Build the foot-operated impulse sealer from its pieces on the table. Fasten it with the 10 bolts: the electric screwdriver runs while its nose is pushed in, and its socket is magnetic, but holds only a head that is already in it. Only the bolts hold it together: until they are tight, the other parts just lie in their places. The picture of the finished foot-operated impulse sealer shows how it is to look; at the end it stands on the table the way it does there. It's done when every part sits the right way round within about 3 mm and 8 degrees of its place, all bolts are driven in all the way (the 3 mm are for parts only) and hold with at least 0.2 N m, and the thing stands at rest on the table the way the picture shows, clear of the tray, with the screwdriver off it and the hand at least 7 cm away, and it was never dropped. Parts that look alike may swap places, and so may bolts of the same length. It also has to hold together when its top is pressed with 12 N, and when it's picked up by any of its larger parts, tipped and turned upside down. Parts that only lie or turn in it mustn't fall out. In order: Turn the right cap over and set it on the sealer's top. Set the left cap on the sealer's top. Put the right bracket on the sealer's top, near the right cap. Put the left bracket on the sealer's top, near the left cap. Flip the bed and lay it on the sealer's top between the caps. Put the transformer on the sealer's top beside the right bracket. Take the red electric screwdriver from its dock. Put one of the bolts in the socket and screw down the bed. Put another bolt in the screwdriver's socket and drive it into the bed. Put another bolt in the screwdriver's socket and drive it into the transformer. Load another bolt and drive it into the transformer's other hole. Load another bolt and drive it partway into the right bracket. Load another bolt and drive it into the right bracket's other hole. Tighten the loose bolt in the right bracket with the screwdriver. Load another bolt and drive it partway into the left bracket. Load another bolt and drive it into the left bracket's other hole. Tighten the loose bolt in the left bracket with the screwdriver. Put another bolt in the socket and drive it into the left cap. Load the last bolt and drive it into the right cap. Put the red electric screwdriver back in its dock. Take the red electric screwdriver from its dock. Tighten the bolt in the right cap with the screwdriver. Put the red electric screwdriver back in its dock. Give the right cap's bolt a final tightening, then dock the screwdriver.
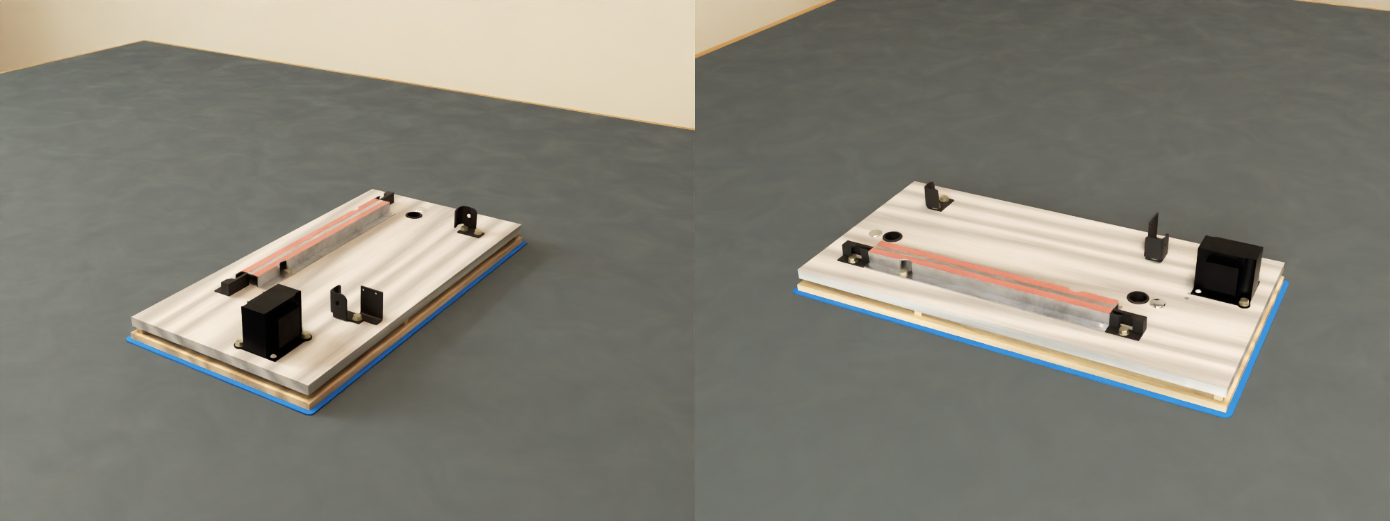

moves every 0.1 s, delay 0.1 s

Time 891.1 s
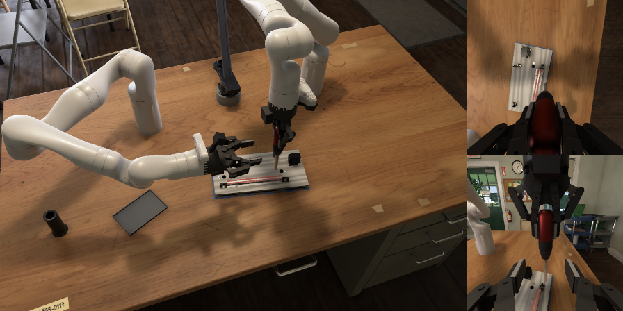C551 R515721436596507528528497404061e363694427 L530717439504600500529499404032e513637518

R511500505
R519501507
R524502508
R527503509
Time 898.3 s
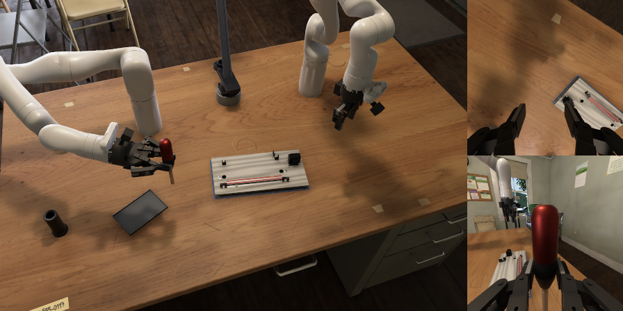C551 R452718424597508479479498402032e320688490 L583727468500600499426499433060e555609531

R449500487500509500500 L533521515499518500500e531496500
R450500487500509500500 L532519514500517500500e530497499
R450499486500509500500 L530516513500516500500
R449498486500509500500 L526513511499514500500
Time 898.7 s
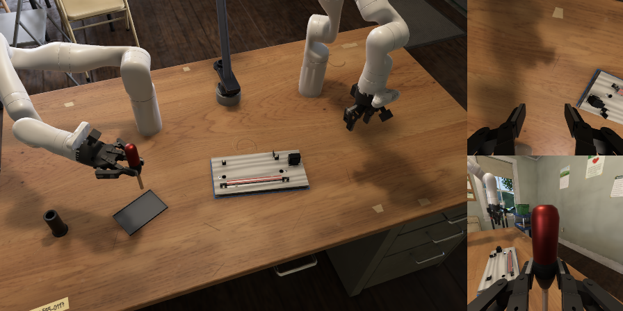C551 R430717419594508466466497406032e318685509 L597736475499600499411499455060e569607530

R447499486500509500500 L521510509499511499500
R447500487500509500500 L515507506500507499500
R447500487500509500500 L509504504500505500500
R448500487500509500500 L505502502
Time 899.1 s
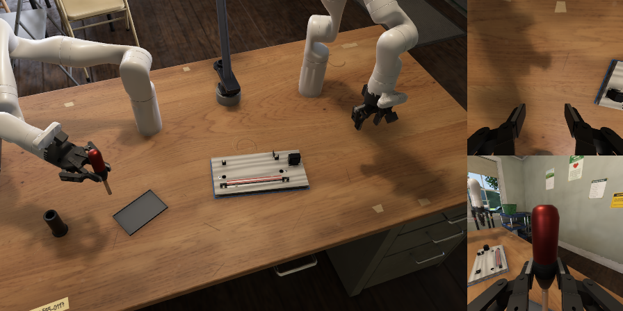C551 R408717414588508454454497411032e318684522 L605740479500600499405499469060e574607528

R448501486500510499500
R449501487500510499500 L501500500
R450503487500509500500
R454504489499508500500
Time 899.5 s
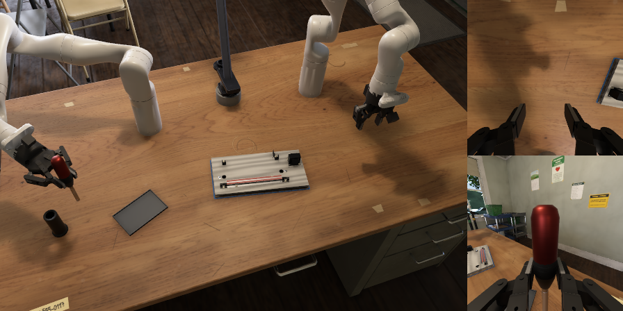C551 R386717409581507441441498419032e319685530 L606740479499600498404499470060e575607528

R460507490499508499500
R467508491500507499500
R476508493500505500500
R483507495500504500500
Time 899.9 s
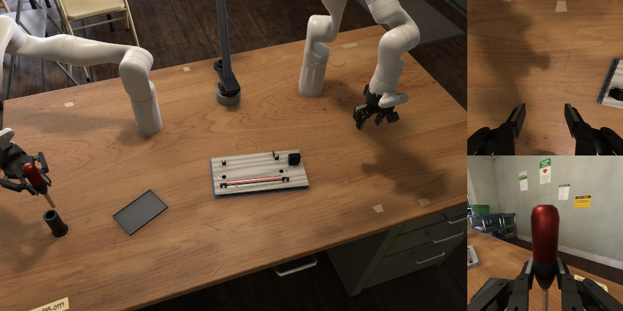C551 R369720405574506433433497425032e319689533 L606740479499600498405499470060e575607528

R490506497
R494503498500501500500
hold
hold
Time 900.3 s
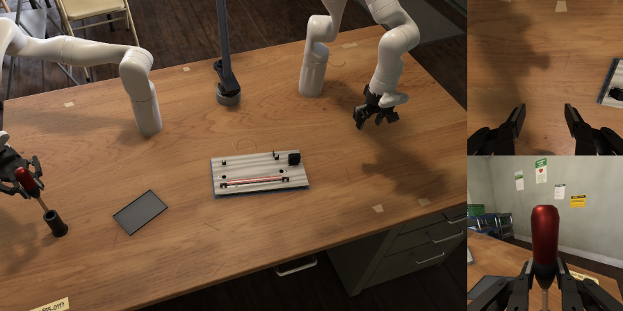C551 R365723404572506431431497427032e318691533 L606740479499600498405499470060e575608528

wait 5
R500500500
R500503500
R500507500
R500514500
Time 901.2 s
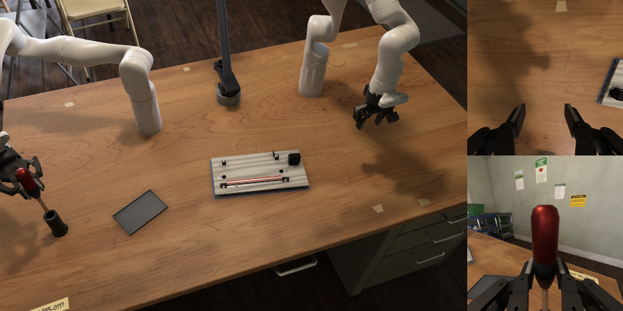C551 R365724404572507431431497427032e318691533 L606740479499600498405499470060e575607528

R500520500
R500526500
R500530501
R500531501
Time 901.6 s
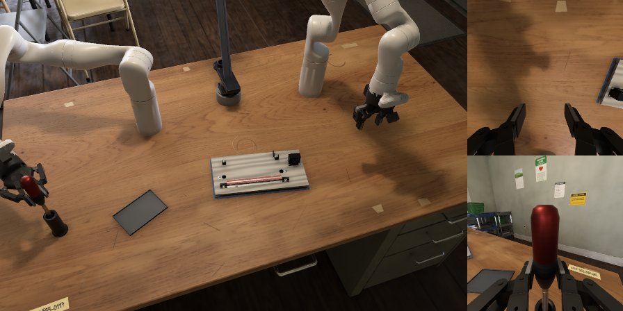C551 R365733404572506431431497427032e318697532 L606740479499600498405499470060e575607528

R500529501
R500524500
R500521499
R500515499
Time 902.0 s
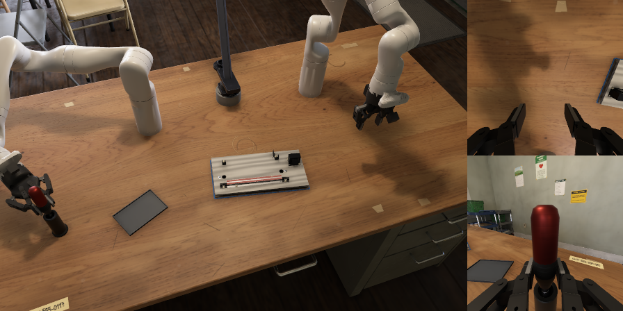C551 R365745405572506431431497427032e317706531 L606740479499600498405499470060e575608528

R501510500
R500505500
R500503500
hold
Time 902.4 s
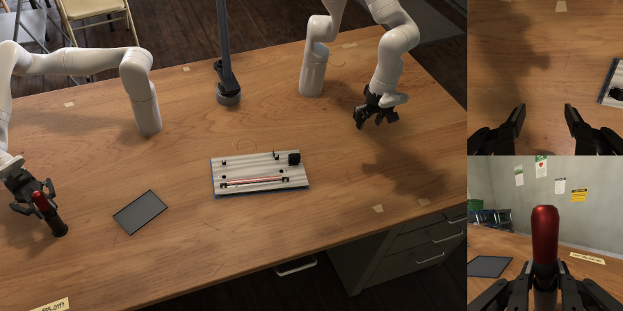C551 R365749404572506431431497427032e317710530 L606740479499600498405499470060e575608528

hold
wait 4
R500500500500500500528
hold
hold
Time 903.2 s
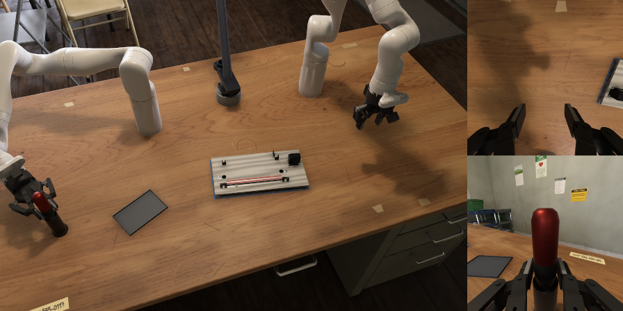C551 R365749404572506431431497427046e317710530 L606740479499600498405499470060e575607528

hold
hold
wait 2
R499500501
R498500501
